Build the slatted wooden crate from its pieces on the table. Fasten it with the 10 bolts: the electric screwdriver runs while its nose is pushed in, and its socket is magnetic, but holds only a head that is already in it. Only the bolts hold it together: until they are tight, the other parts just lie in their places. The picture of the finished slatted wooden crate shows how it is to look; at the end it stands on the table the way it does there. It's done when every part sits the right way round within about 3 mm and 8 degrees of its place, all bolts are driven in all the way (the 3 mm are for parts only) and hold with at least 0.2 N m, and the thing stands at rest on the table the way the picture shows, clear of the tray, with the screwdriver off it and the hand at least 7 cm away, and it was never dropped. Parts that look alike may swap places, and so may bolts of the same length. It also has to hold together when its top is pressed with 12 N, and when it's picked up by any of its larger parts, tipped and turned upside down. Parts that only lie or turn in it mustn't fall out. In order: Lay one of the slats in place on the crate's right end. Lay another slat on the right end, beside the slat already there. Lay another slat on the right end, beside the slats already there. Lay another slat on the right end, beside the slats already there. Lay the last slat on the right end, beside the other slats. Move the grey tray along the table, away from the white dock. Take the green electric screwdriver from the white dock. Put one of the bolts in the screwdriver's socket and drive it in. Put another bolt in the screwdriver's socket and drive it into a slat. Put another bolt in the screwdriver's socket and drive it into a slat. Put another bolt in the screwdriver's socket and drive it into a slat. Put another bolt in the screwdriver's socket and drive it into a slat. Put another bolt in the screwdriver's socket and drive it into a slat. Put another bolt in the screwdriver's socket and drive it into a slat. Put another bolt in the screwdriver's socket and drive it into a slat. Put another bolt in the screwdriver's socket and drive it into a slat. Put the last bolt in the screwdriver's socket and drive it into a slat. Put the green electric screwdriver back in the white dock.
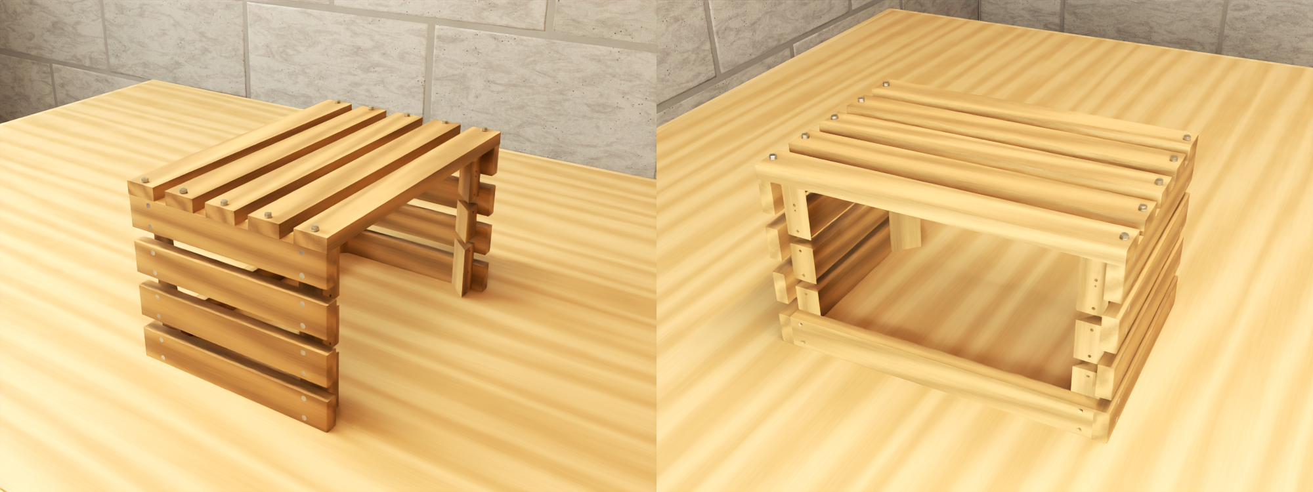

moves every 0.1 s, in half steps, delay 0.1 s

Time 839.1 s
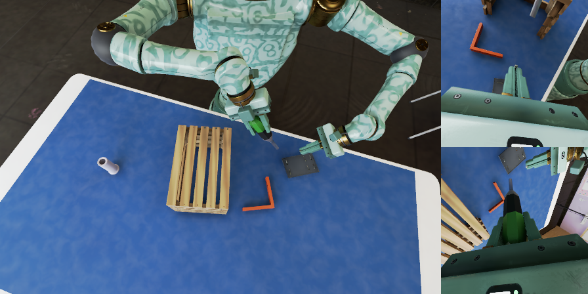C566 R537635321552581473584446499034e441594355 L581679326430571491485498599001e657620390

R545504483499486485500
R541508487500488487500
R536512494502490490500
R528514500
R518512503
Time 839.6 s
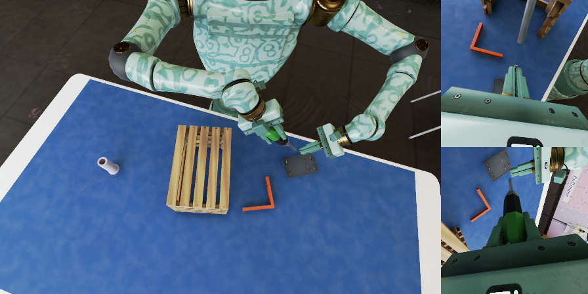C566 R548639317563575480578438508034e447602353 L581679326430571491485498599001e657620390

R507506503
R501500503
hold
hold
hold
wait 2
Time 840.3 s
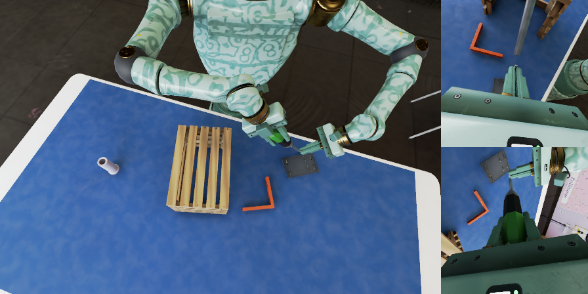C566 R550640317563575480578438508034e448603352 L581679326430571491485498599001e657620390

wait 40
R503498503
R505502504
R506508507
R508510507
R508508507
R507506505501500498500
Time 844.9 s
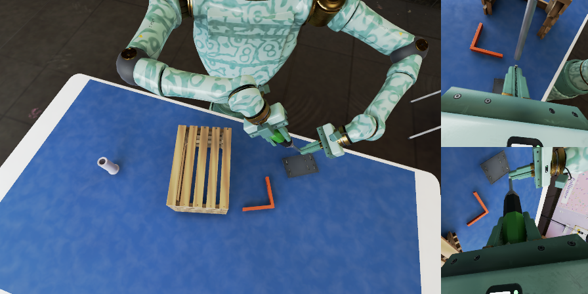C566 R552643318563575480578438508034e449604352 L581679326430571491485498599001e657620390

R506506502 L499496502
R504504500 Le499492497
R504502501
R502498505
R501498509 L499500502
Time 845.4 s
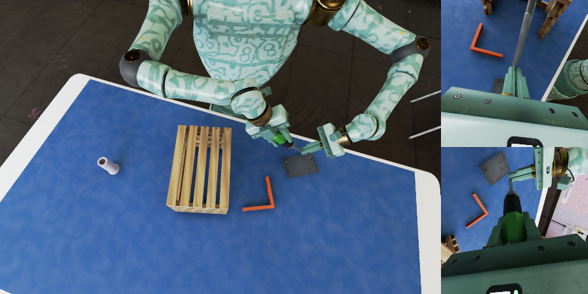C566 R553644318563575480577437508034e450605352 L581679326430571491485498599001e657619390

R501496509
R500498506
R497500501
R497502497
R498502495
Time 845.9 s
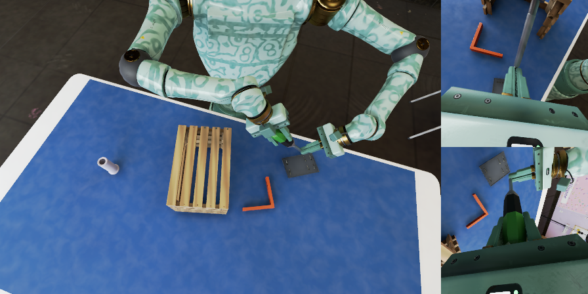C566 R553645318563575480577437508034e450605352 L581679326430571491485498599001e657619390

R499498497
R504496501
R505492504
R506492507498500499500
R502496505
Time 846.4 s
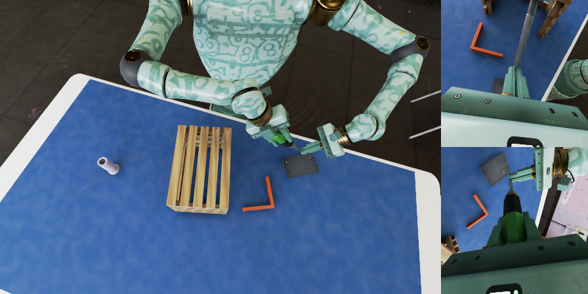C566 R554644318562576480578438508034e451604352 L581679326430571491485498599001e657619390

R499500504
R496502500
R494504500
R497502501
R502496501
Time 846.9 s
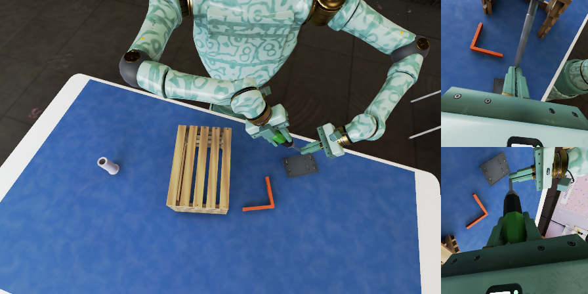C566 R553645318564574480577436508034e450606352 L581679326430571491485498599001e657619390

R504494501
hold
hold
hold
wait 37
L499500502500500500514
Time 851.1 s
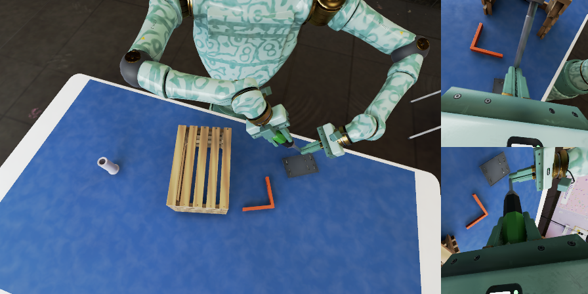C566 R554645318563575480577437508034e450605352 L581679326430571491485498599001e657619390

L499500502500500500507
hold
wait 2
R499496502
hold
R497494501 L504496501
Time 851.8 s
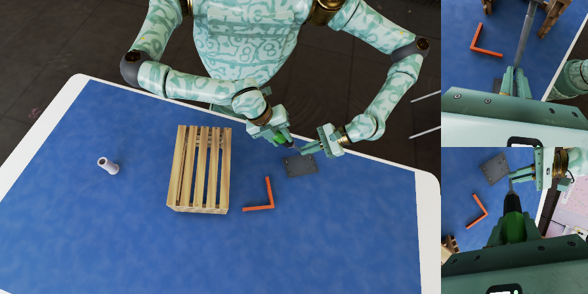C566 R554645318563575480577437508034e450605352 L581679326430571491485498599007e657619390

R496492500 L509490503
R490486503 L514488503501496498500
R482482502500502500500 L514490503501492496500
R469478503499506504500 L510500502501484492500
R457474507499508508500 L506510500502476488500
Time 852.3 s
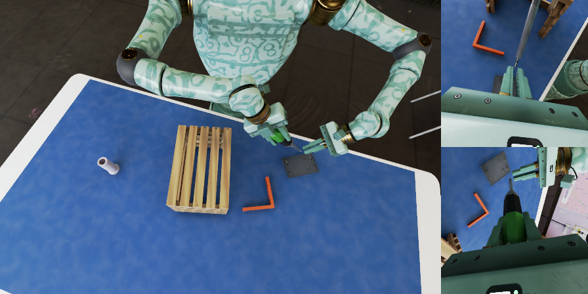C566 R551642318562576479578438507034e449604352 L584677326432572489481498598007e658617392

R449476515498512510500 L502516501503472486500
R444480520500514513500 L501522503506470485500
R438480522499516515500 L499526502506468485500
R438480524501518515500 L497526501507466486500
R438480524500520517500 L499524502507466486500
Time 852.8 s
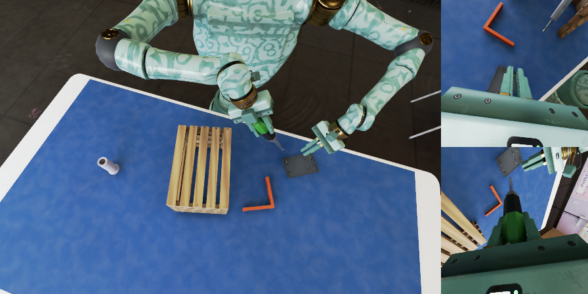C566 R534636323548583471586449496034e438591357 L584684325449582474452498588007e658617393

R438480524502520518500 L499524502507466486500
R435480525502520518500 L499526502509466488500
R432482528502518518500 L499526502511466489500
R432480528503518516500 L499526502511466489500
R430480527504520517500 L499526504511466489500
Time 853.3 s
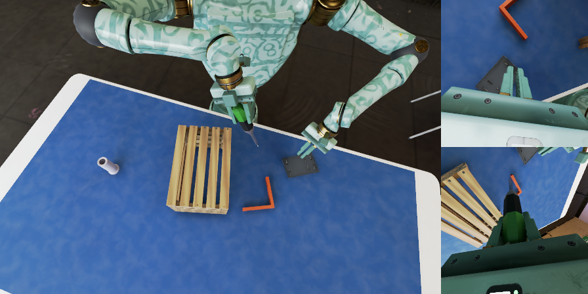C566 R517632330528589465591463480034e431579364 L584692325468589469427498568007e655620388

R429480529504522518500 L500526506511468489500
R431482530504520518500 L500524506512468490500e480508469
R429486529506520517500 L500524506514466490500
R428490529508522518500 L499524504514466490500
R428490529506522519500 L498526506514468492500
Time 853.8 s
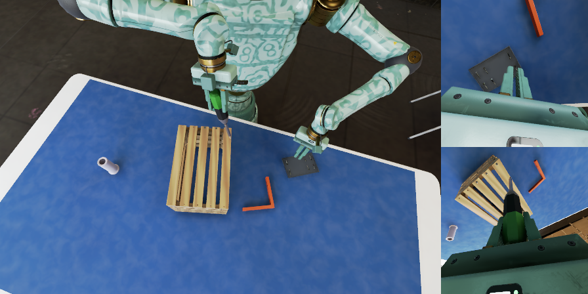C566 R498628338507594467590480461034e425569373 L585699326486595473409498542007e650623380

R431490532506520517500 L497526507515468495500
R431494532508520518500 L499524508515468495500
R431498532511520517500 L497524507515468495500
R441504527508518514500 L497524507516466497500
R456510520507514511500 L497524509516466497500
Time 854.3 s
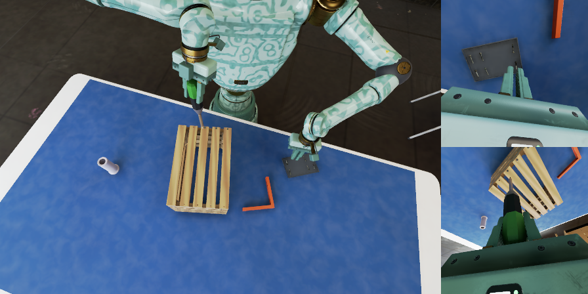C566 R482627346489596474584495446034e421564380 L584706327496598482401499516007e645627376

R472512513505510508500 L495524509515468499500
R486510508 L495524507515468499500
R494506504 L495528507515470501500
R497500501499500502500 L495530507513476500500
L496532505508482501500
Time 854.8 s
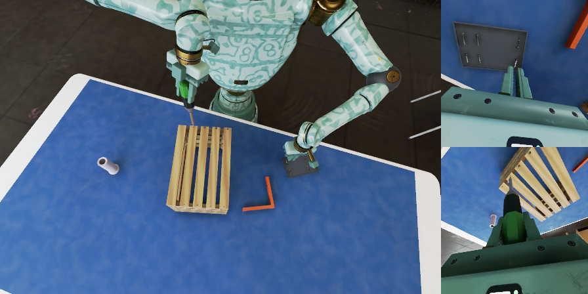C566 R476630348482596477581501441034e419564382 L584714329500600497401499484007e638633372

R502496501 L497532503504488501500
L499526502502494501500
L499518502
L500508500
hold
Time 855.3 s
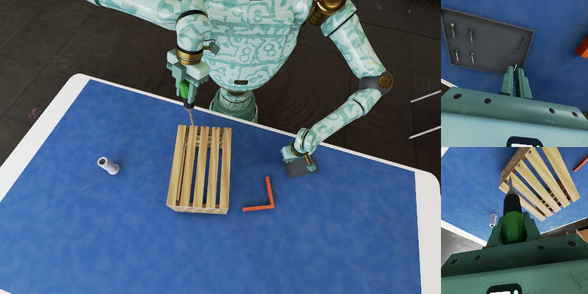C566 R476630348482596477581501441034e419564382 L583720330499600499402499479007e636636372

L501500503
hold
hold
L500498500
hold
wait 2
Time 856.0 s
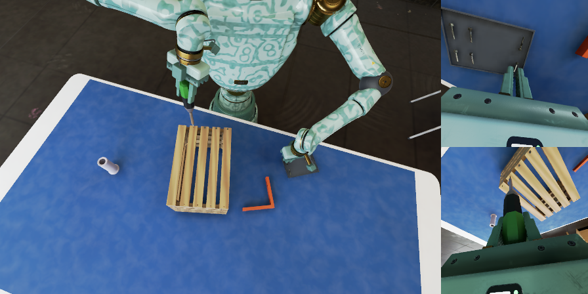C566 R476630348482596477581501441034e420564382 L583720330499600499402499479007e636636372

hold
hold
hold
hold
hold
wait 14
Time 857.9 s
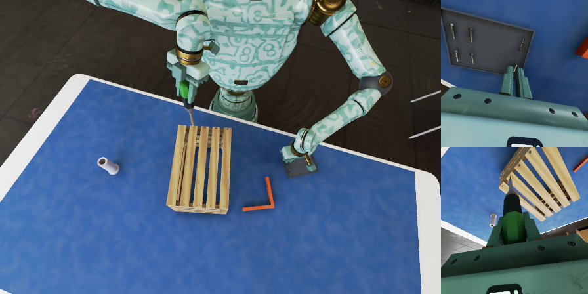C566 R476630348482596477581501441034e420564382 L583720330499600499402499479007e636636372

hold
hold
hold
hold
hold
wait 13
